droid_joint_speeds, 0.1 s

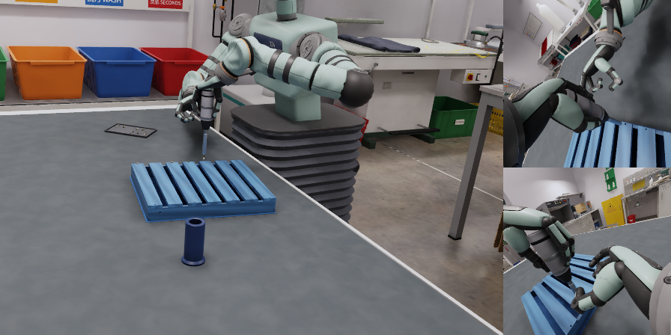R joints 50 10 -49 104 35 -53 107, 441 200 145, -16 90 -40, 98 18 0, 29, tips 13 11 91, 13 68 92, 5 36 62. L joints 35 83 -15 129 109 -72 20, 436 241 181, 3 -1 -100, -64 77 -3, 25, tips 12 -18 104, 20 -55 105, 4 -56 106. Torso joints 185. Base. Camera 1025 1567 567, -46 -82 -35, -88 46 9

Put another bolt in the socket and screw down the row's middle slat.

[0.00, 0.00, 0.00, 0.00, 0.00, 0.00, 0.00, 0.65, 0.000, 0.000, 0.000, 0.000, 0.000, 0.000, 0.000, 0.000, 0.000, -0.08, 0.00, 0.01, 0.06, -0.08, 0.05, 0.01, 0.87, 0.000, 0.000, 0.000, 0.000, 0.000, 0.000, 0.000, 0.000, 0.000, 0.000, 0.000, 0.000, 0.00]
